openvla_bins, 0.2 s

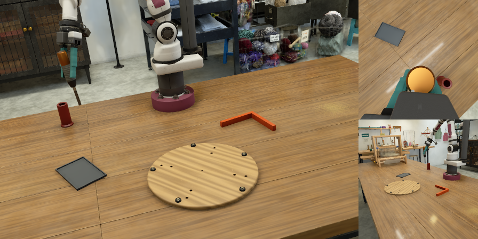R -372 -151 1310, -5 100 6, -84 -7 54, 32. Camera 634, -10 -89 -45

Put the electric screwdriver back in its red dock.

101 120 149 130 143 146 4
